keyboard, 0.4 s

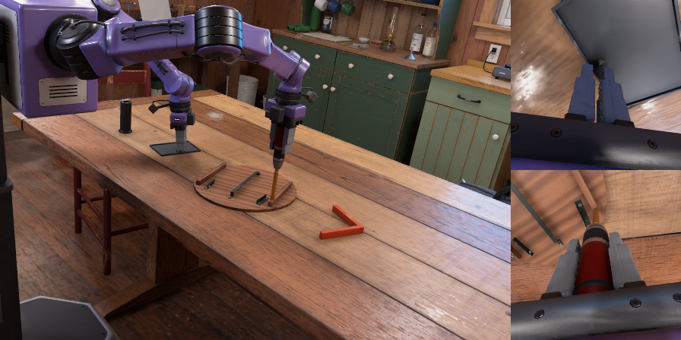R 121 458 1279, 0 100 0, 75 0 -66, 31. L -176 612 1608, 10 99 -1, 8 0 100, 10. Base. Camera 639, 5 38 92, 99 -12 0

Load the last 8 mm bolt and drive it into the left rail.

R> a11 f2 w29 k10 l5 x31
